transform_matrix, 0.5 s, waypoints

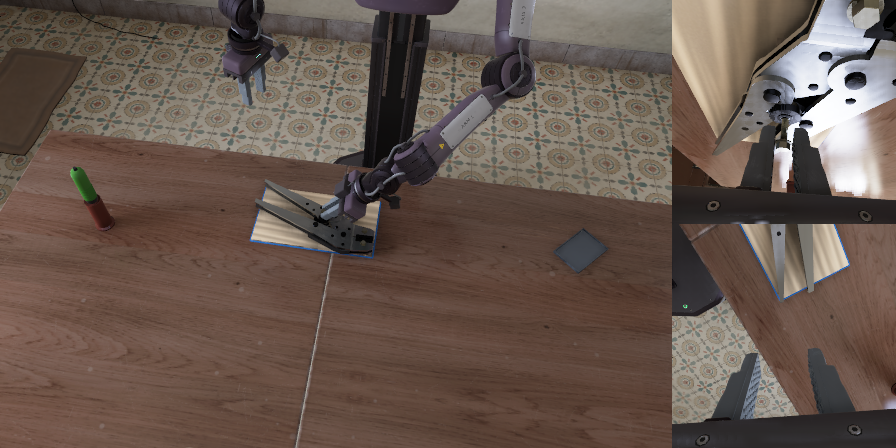R 421 -294 341, 0 0 -100, 92 -39 0, 38. L 510 -121 69, -1 -65 -76, 100 2 -3, 14. Base. Camera 1321 9 1170, -58 -8 -81, -15 99 1
right matrix: 0.390 0.921 -0.004 0.421 0.921 -0.390 0.001 -0.294 0.000 -0.004 -1.000 0.341; gripper: 0.038
left matrix: -0.034 0.999 -0.006 0.510 0.761 0.021 -0.649 -0.121 -0.648 -0.027 -0.761 0.069; gripper: 0.014
base: 0.000 0.000 0.000

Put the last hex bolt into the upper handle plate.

right matrix: 0.390 0.921 -0.003 0.421 0.921 -0.390 0.001 -0.294 0.000 -0.003 -1.000 0.341
left matrix: -0.036 0.999 -0.006 0.508 0.765 0.023 -0.644 -0.120 -0.644 -0.028 -0.765 0.066; gripper: 0.000
